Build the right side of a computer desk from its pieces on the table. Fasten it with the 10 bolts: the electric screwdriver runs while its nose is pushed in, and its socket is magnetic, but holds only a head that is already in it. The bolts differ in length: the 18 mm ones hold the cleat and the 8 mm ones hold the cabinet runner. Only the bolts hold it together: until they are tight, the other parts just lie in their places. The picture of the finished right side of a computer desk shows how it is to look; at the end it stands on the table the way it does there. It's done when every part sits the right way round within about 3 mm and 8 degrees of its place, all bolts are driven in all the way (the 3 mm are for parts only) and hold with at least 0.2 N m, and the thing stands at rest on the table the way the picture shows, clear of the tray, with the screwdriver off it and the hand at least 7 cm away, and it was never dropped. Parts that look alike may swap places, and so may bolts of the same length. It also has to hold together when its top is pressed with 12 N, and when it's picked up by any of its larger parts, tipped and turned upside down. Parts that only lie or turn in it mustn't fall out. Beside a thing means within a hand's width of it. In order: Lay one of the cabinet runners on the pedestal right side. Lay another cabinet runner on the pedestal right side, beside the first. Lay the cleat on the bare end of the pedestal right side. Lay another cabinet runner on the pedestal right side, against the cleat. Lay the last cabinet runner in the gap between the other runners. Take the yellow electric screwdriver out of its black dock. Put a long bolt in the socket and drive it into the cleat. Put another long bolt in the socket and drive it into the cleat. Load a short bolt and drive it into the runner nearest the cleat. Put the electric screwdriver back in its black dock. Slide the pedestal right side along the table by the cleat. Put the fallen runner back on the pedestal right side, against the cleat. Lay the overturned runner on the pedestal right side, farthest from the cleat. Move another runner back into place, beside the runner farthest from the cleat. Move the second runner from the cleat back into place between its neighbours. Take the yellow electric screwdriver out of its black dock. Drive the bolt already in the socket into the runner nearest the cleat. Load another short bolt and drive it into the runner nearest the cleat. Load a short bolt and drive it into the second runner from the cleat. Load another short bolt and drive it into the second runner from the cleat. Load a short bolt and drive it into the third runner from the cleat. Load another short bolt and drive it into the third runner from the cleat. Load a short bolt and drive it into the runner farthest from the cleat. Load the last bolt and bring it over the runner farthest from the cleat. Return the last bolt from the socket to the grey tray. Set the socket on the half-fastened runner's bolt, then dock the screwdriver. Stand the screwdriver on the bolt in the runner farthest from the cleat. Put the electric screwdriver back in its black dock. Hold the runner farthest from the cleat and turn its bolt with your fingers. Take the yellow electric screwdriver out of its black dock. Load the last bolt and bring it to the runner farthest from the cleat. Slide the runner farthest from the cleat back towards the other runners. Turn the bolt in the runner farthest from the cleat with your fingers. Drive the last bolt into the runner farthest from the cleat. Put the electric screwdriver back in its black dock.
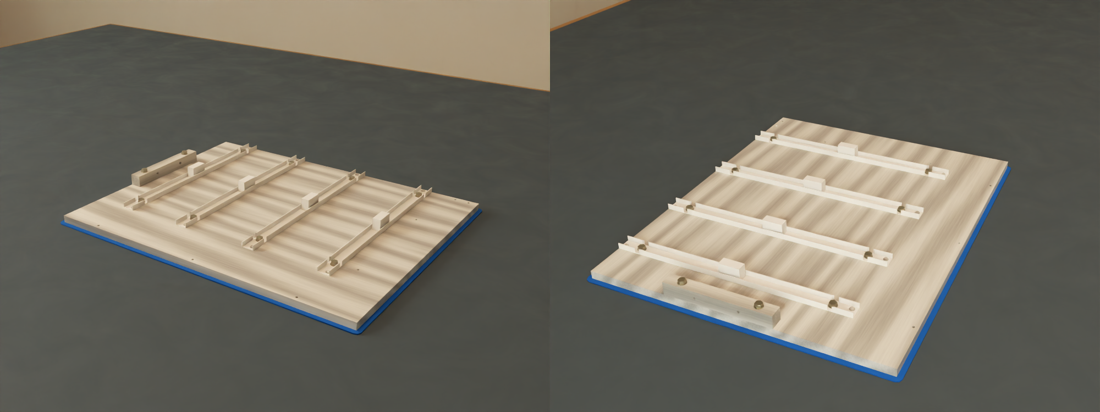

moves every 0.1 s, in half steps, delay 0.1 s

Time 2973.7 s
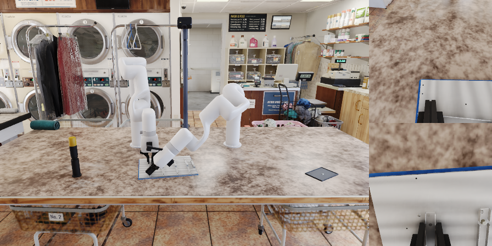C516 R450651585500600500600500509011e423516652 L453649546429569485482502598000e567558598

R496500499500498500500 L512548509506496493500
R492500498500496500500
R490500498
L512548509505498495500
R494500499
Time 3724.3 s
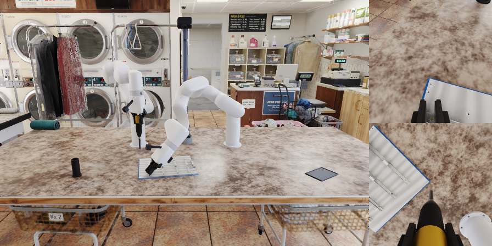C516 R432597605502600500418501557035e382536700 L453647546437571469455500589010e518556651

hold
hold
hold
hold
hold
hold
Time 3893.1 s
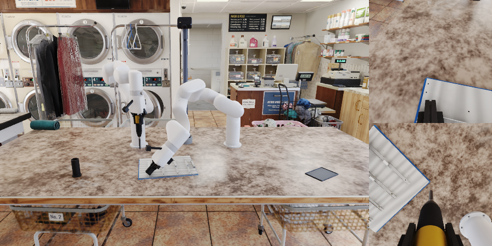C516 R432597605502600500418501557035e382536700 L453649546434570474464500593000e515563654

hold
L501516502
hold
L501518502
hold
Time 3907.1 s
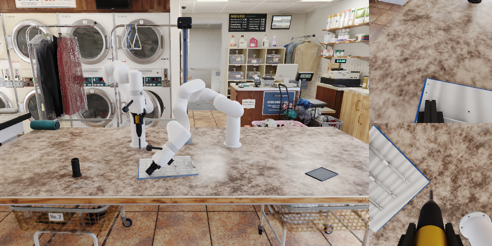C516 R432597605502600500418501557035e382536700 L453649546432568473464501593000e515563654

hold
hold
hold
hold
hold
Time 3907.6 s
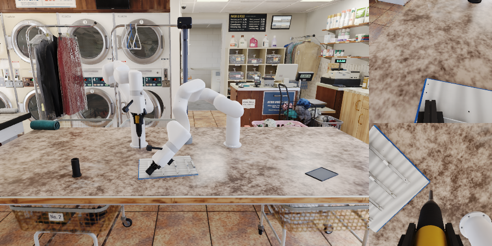C516 R432597605502600500418501557035e382536700 L453649546432568473464501593000e515563654

hold
hold
L509552515506508493500
L509552515504516493500
L509552515504518493500e498516475
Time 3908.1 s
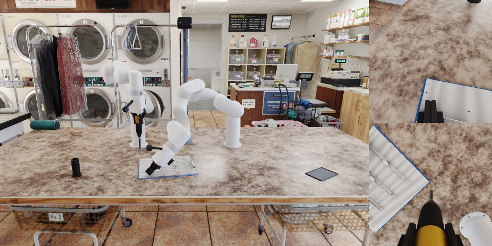C516 R432597605502600500418501557035e382536700 L453649546431568475466501594000e515563654

L509552515504518493500
L509552515506520493500
L509552515506520493500
hold
hold
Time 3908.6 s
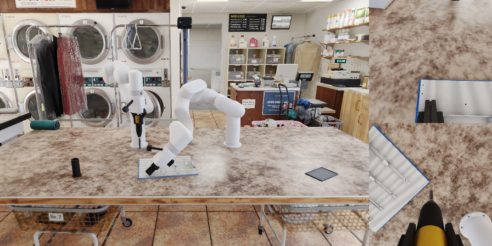C516 R432597605502600500418501557035e382536700 L453649546428568487484501599000e516563648

hold
hold
hold
hold
hold
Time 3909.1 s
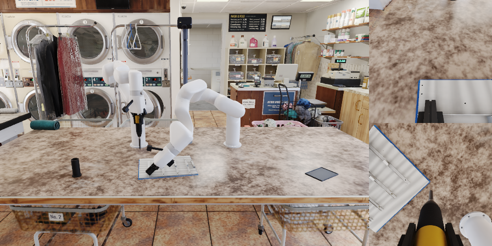C516 R432597605502600500418501557035e382536700 L453649546428568487484502599000e516563648

hold
hold
hold
hold
hold
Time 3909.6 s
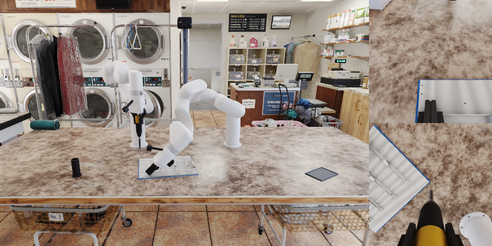C516 R432597605502600500418501557035e382536700 L453649546428568487484502599000e516563648

L509552515504504493500
L509552515504510493500
L509552515504516491500
L509552515504520491500
L509552515506520493500
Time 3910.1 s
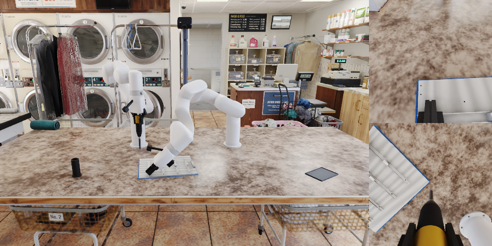C516 R432597605502600500418501557035e382536700 L453649546428569491490502599000e516563646

L509552515506520493500
L509552515504516493500
L509552515504510493500
hold
hold
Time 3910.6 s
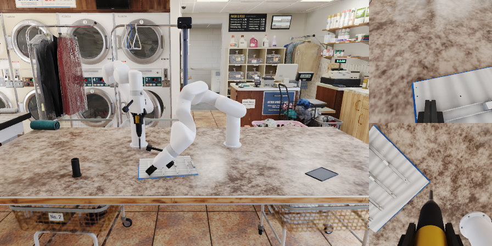C516 R432597605502600500418501557035e382536700 L453649547427569502505502600000e517565641

hold
hold
hold
hold
hold
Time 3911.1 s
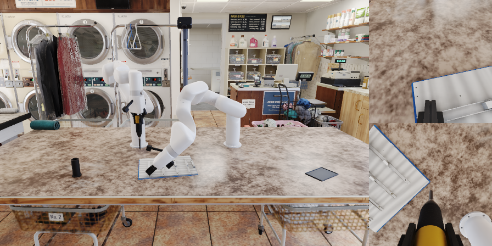C516 R432597605502600500418501557035e382536700 L453649547427569502505502600000e517565641

hold
hold
hold
L507550514
L507544512
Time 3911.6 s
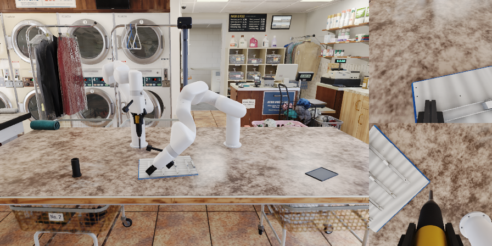C516 R432597605502600500418501557035e382536700 L453649547427569502505502600000e517565641

L506538510
L504532509
L504526507
L503520505
L503514505
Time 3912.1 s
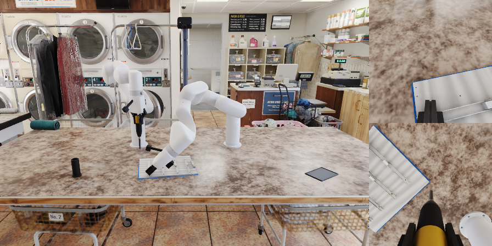C516 R432597605502600500418501557035e382536700 L453649547428570503505501600000e517565641

L501510502
L501504502
L501502502
L500500500
L500498500
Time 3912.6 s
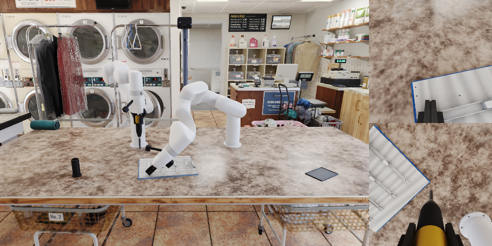C516 R432597605502600500418501557035e382536700 L453648547429571504506500600000e517565640

L500496500500496500514
L500496500500486500510
L498498500500476500500
L498500500500472500500
L500500500498476500500
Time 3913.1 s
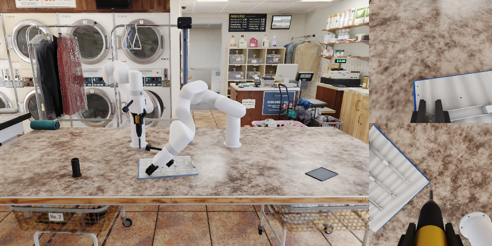C516 R432597605502600500418501557035e382536700 L453648547430571497496500600015e517564644

L502500500498486500500
hold
hold
L498500500
hold
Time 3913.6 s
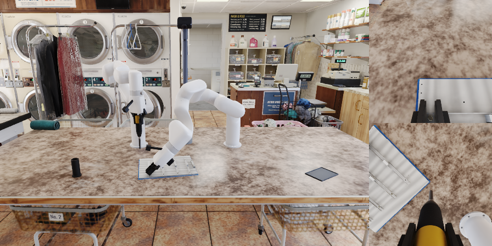C516 R432597605502600500418501557035e382536700 L453648547430571489485500599010e516563648

hold
hold
hold
hold
hold
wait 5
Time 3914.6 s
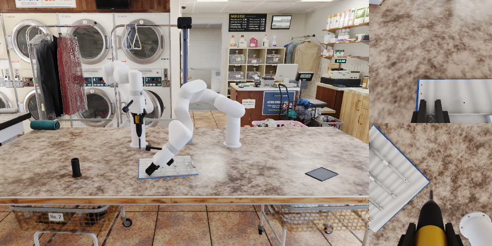C516 R432597605502600500418501557035e382536700 L453648547430571489485500599010e516563648

hold
hold
hold
hold
hold
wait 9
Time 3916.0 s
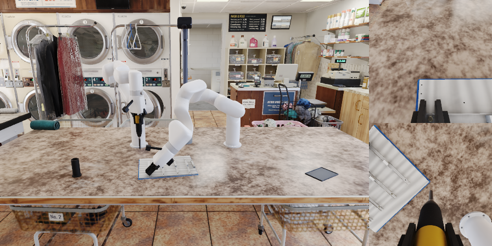C516 R432597605502600500418501557035e382536700 L453648547430571489485500599010e516563648

hold
hold
hold
hold
hold
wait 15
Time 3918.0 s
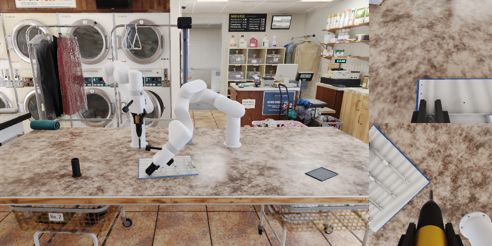C516 R432597605502600500418501557035e382536700 L453648547430571489485500599010e516563648

hold
hold
hold
hold
hold
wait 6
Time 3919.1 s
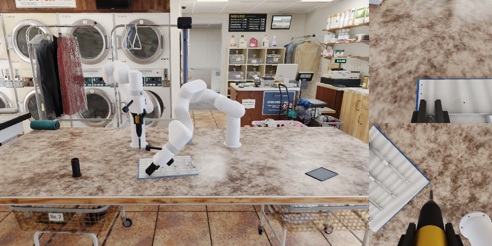C516 R432597605502600500418501557035e382536700 L453648547430571489485500599010e516563648

hold
hold
hold
hold
hold
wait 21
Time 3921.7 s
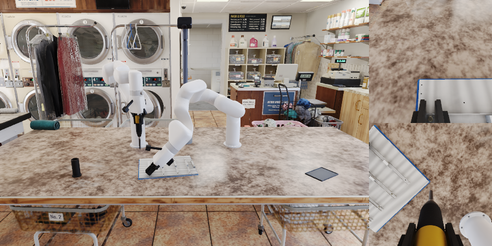C516 R432597605502600500418501557035e382536700 L453648547430571489485500599010e516563648

hold
hold
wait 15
R503496495 L500492500
R514496485 L500474500
R520496476 L502448500500500500503
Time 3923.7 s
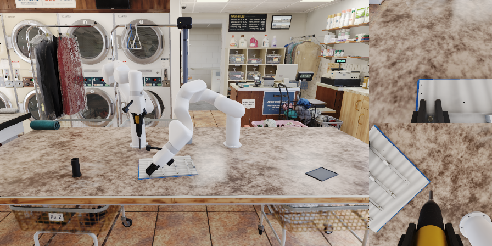C516 R432597605502600500418501557035e382535700 L453648547430571489485500599010e516563648

R522498477 L510424501502498500500
R520498476 L516412502502498500507e523448516
R526500471 L517400504502498499500
R532502463 L519400505504498499504
R541506451 L521400507504498499500
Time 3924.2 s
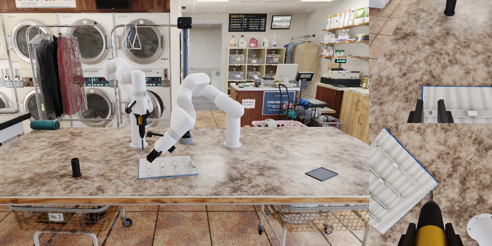C516 R438597598502600500418501557035e386528692 L456627547430571488483499599017e521552652

R543516451 L524398504504496499504
R532526465500500500500 L519400507504498499500
R517532482 L521398507504498499500
R506530493 L525398508504496499500
R500520498e498500493 L531404510505496497500
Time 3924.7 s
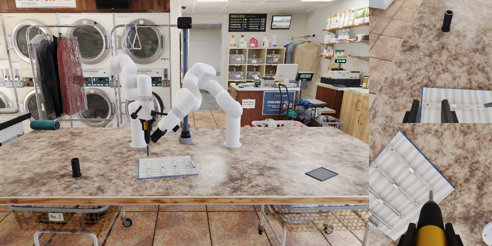C516 R447603588501600501418501557035e395520679 L462600549431571489480496598026e529540658

R500510502 L540408512507496498500
L552410515507494496500
L558418517510492494500
L562424518510492494500
L573430521510492494500
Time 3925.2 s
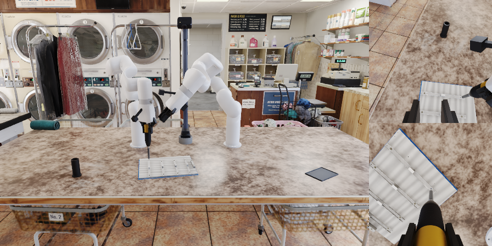C516 R447606588502600500418501557035e395520678 L473576553434574489474491596026e538530663

L581438522510492492500e528482521
L584452525511490488500
L584464527512490486500
L588474526512492486500e508496517
L579486524510494486500
